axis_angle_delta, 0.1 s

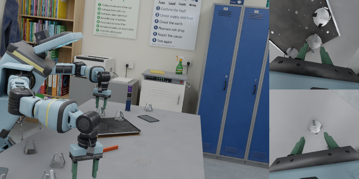R 396 -750 109, 0 0 -100, -94 -33 0, 65. L 515 164 123, -1 1 -100, -88 48 1, 43. Base. Camera 343 -1749 649, 20 96 -20, 98 -18 11

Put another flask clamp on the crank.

right position: 0.0 0.0 0.0
left position: 0.1 0.1 -1.9; rotation: -0.17 -0.98 0.13 0.2; gripper: 3.3
base: 0.0 0.0 0.0
